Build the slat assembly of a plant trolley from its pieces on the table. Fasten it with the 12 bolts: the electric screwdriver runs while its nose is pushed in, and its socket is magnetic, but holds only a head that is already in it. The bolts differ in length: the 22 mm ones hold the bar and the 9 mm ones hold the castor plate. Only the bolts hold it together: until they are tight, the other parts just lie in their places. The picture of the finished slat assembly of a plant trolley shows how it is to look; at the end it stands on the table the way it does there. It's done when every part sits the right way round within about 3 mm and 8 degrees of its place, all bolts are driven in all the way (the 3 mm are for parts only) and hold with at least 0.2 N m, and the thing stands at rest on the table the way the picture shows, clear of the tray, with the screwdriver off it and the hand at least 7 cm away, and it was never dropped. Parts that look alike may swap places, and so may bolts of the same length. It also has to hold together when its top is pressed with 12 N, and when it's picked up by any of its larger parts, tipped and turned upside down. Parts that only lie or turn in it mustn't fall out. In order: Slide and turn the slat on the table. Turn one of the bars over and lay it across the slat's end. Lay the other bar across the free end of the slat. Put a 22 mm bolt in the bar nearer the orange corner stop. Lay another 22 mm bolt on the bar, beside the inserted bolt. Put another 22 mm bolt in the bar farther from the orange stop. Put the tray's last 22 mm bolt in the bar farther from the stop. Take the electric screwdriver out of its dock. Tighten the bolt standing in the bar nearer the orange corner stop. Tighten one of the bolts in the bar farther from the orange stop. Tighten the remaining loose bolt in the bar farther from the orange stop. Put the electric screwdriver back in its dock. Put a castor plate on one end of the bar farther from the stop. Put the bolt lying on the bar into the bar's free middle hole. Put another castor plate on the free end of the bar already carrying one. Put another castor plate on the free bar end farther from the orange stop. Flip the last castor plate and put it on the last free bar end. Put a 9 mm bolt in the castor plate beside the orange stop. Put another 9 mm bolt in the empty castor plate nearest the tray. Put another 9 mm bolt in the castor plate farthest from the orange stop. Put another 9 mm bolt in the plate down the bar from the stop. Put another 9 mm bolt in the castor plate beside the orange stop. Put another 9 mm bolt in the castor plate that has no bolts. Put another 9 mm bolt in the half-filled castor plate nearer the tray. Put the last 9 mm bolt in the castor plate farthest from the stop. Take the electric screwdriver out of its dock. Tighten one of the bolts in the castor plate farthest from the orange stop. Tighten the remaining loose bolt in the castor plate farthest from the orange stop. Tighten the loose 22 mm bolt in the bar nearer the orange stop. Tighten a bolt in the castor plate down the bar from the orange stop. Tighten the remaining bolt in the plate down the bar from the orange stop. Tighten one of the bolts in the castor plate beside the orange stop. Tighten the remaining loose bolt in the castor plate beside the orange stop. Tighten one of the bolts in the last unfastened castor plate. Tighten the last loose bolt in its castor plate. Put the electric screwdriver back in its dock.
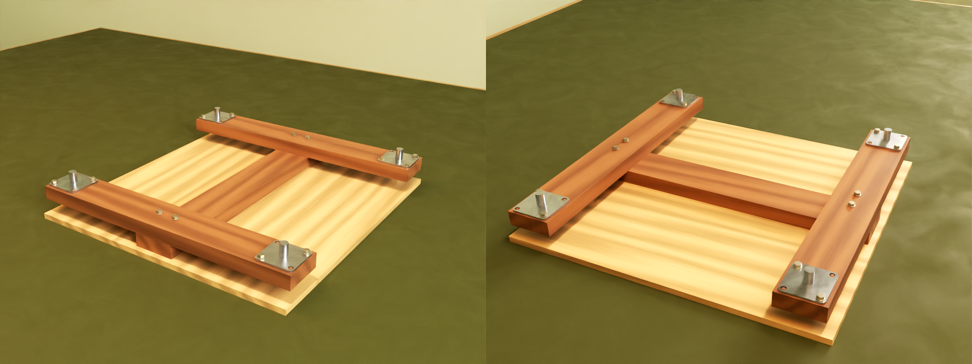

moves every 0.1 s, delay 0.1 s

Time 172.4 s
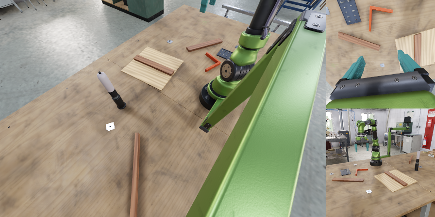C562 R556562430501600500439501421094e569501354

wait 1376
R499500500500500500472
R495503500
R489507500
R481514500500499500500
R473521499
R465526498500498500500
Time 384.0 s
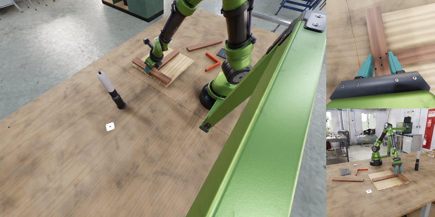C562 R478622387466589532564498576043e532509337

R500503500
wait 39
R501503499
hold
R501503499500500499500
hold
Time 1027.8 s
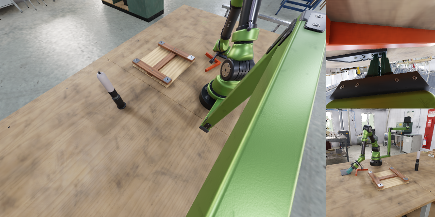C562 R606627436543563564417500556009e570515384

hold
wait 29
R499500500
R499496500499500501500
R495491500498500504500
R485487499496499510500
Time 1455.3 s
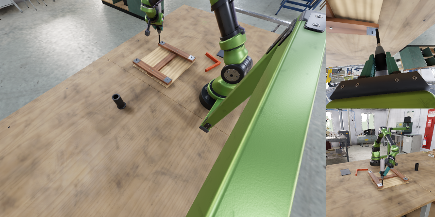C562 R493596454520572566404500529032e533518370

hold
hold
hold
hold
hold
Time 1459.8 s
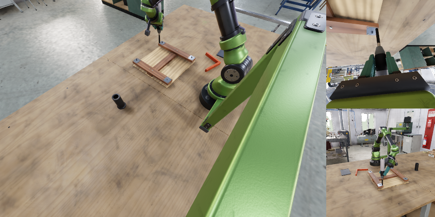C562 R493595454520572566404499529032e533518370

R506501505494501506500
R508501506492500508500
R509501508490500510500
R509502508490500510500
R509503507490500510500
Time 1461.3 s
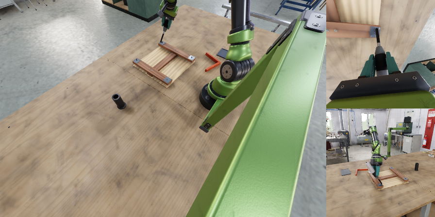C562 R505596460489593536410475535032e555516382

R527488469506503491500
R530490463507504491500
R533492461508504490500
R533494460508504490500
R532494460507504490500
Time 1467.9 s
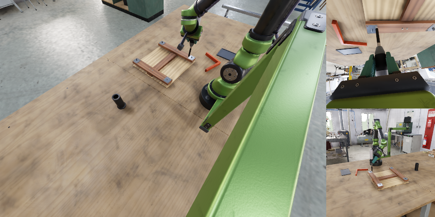C562 R543593413531573560411500546032e568499340

R500503499
R501503499
R501503500
R501503500
R501504500
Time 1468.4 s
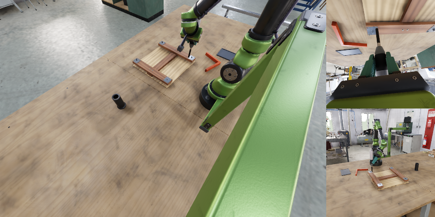C562 R543594413531573561411499546032e567499340

R501505500
R501505500
hold
R501504500
hold
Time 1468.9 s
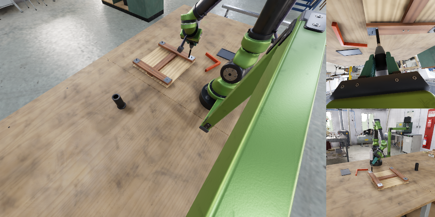C562 R543595413531573561411500546032e567499341

hold
hold
hold
hold
hold
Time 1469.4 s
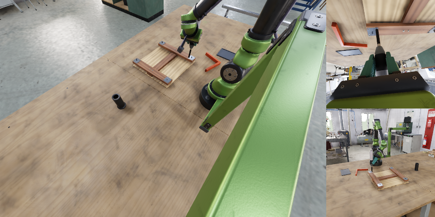C562 R543595413531573561411500546032e567499341

hold
R500503500
hold
R500504500
hold
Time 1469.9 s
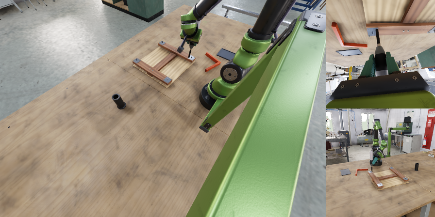C562 R543596413531573561411500546032e567499341

hold
hold
hold
hold
hold
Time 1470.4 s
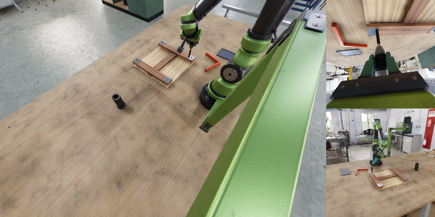C562 R543596413531573561411500546032e566499342

R501504500
hold
hold
hold
hold
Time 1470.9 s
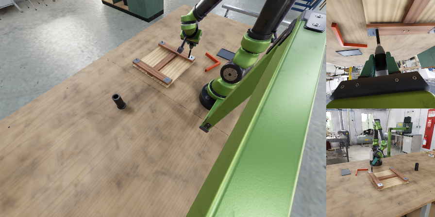C562 R543596412531573561411500546032e566499342

hold
hold
hold
hold
hold
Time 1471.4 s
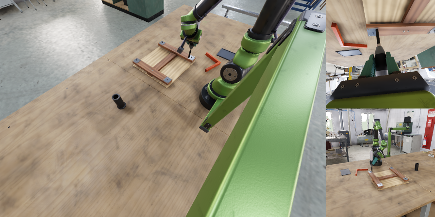C562 R543596413531573561411500546032e566499342

hold
hold
R501503500
hold
R501504501
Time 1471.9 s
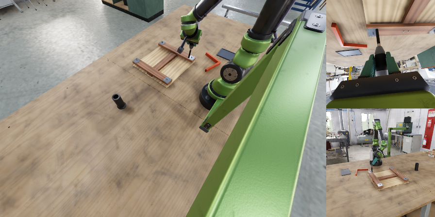C562 R543596413531573561411500546032e566499342

hold
R502503500500501500500
hold
R501503500
hold
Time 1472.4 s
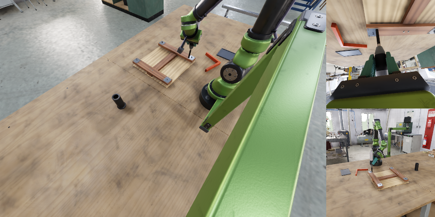C562 R543596413531573561411500545032e566499342

hold
hold
hold
hold
hold
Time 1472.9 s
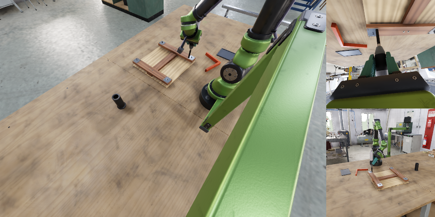C562 R543596413531573561411500545032e566499342

hold
hold
hold
hold
hold
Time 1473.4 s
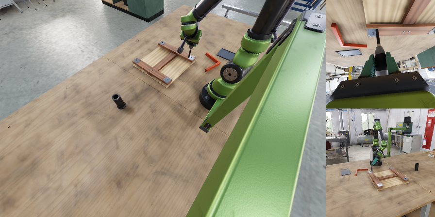C562 R543596413531573561411500545032e566499342

hold
hold
hold
hold
hold
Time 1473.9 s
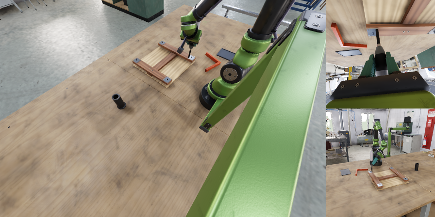C562 R543596413531573561411500545032e566499342

hold
hold
hold
hold
hold
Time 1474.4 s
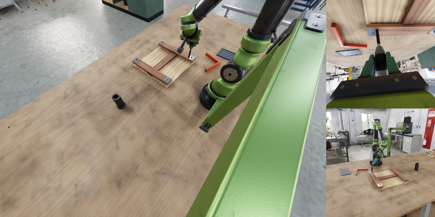C562 R543596413531573561411500545032e566499342

hold
hold
hold
hold
hold
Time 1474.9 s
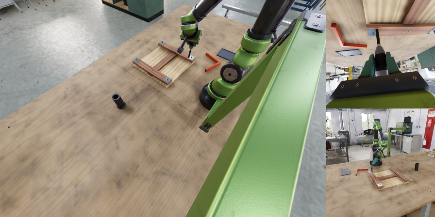C562 R543596413531573561411500545032e566499342

hold
hold
hold
hold
hold
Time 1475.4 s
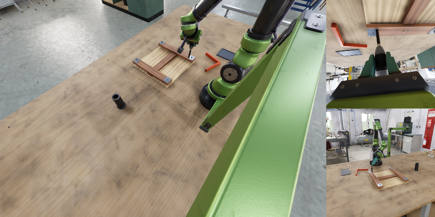C562 R543596413531573561411500545032e566499342

R501501500
R501499500499500500500
R501498502497500500500
R501499504494500500500
R500500507491500499500
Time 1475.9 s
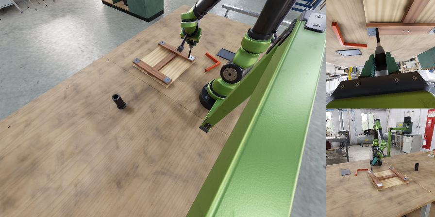C562 R543595413531575559411501545032e567499341

R500500510488500499500
R500501512486501499500
R500502512486500499500
R500503512487500499500
R500503512487500499500
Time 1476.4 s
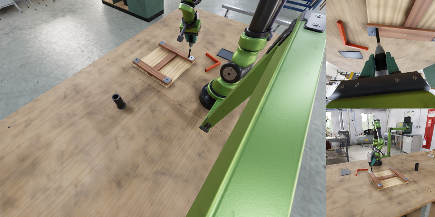C562 R543596419532587538411513544032e564500347

R501504512487500499500e494506524
R501505511488499499500
R501504509490499499500
R501501507493499499500
R502495503498500499500
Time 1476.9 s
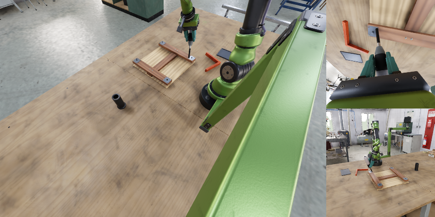C562 R543599424533593516411524539032e560503360

R502488499502501499500
R504479495508502499500
R509473491514504498500
R513476486521507498500
R516484482525508498500
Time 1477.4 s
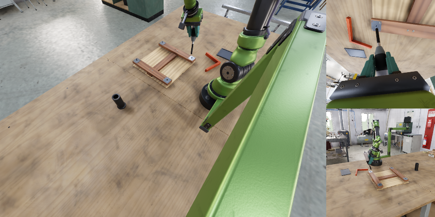C562 R546589422536589527414520547032e563501353

R516498481524508499500
R513509484521507500500
R508511490514504500500
R503509495507502500500
R501505498503501500500
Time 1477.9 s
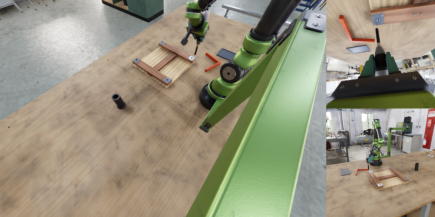C562 R552591414540574554420501560032e569499339

hold
hold
hold
hold
hold
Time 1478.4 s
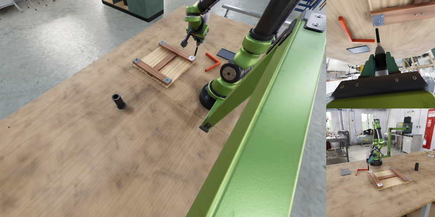C562 R552592414541573554420500560032e569499339

hold
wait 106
R500500499
R501501497
R501502496
R501502496
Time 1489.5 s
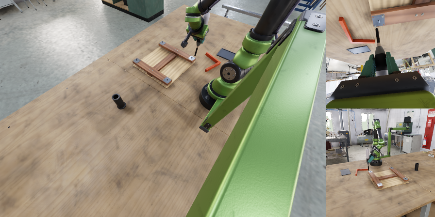C562 R553592413541573554420500560032e569499339

R501502497
R500502499
R499502500
R499503500
R500503500
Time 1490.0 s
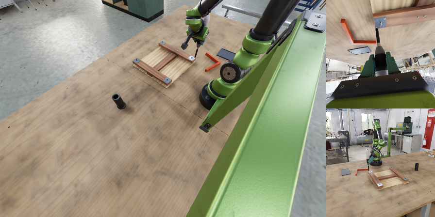C562 R553594412541573554420500560032e569499340

R501504500
R501505500
R501505500
hold
R501504500
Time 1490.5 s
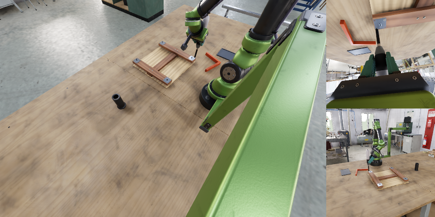C562 R553595412541573555420500560032e568499341

R501504500
hold
hold
hold
hold
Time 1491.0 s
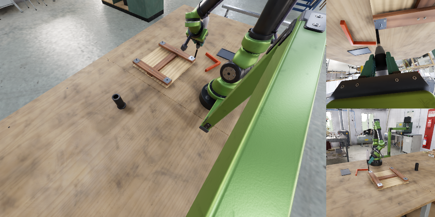C562 R553595412541573555420500560032e568499341

hold
hold
R501503500
hold
R501503500
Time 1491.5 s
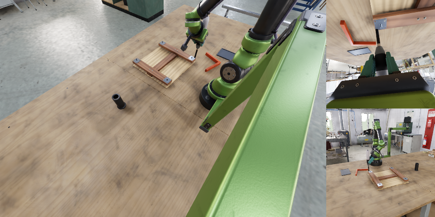C562 R553596412541573555420500560032e568499341

hold
R501503500
hold
hold
R501503500
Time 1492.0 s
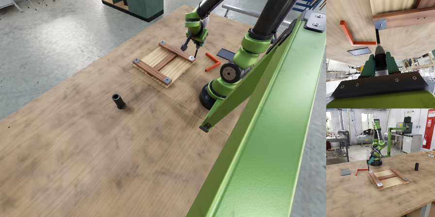C562 R553596412541573555420500560032e568499341

hold
hold
hold
hold
R501503500
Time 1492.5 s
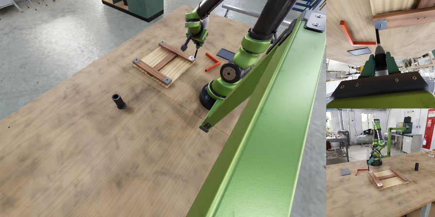C562 R553596412541573555420500560032e567499341

hold
hold
hold
hold
R500503500
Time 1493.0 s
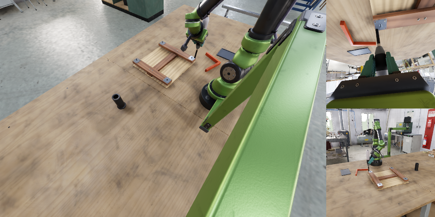C562 R553596412541573555420500560032e567499341

hold
R500503500
hold
hold
R501503500
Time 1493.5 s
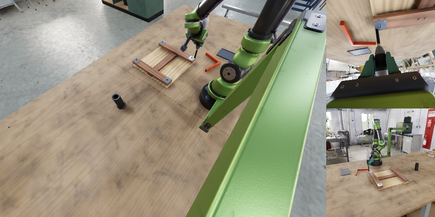C562 R553596412541573555420500560032e567499342

hold
hold
hold
hold
hold
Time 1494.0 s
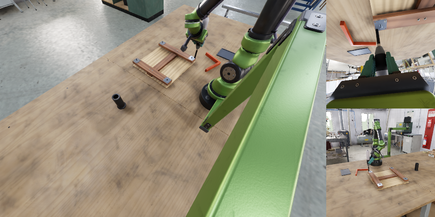C562 R553596412541573555420500560032e567499342

hold
hold
hold
hold
hold
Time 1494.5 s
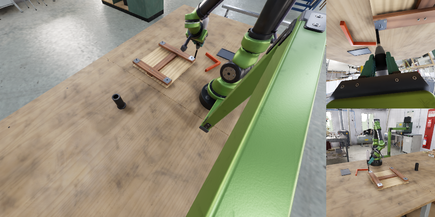C562 R553596412541573555420500560032e567499342

hold
hold
hold
hold
hold
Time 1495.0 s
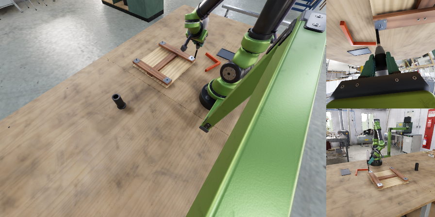C562 R553596412541573555420500560032e567499342

hold
hold
hold
hold
hold
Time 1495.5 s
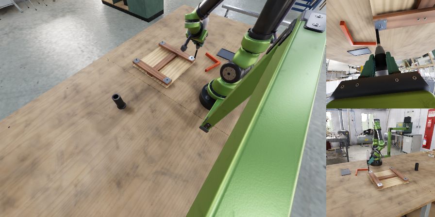C562 R553596412541573555420500560032e567499342

hold
hold
hold
hold
hold
